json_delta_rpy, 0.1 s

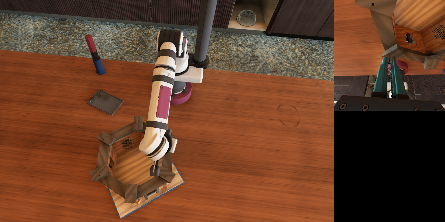R 371 11 213, -48 9 -87, -19 -98 1, 6. Camera 707 46 936, -53 -6 -85, -12 99 0

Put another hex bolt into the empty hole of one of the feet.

{"arm": {"position": {"x": 0.1, "y": -0.7, "z": -1.0}, "grip": 0.00}}
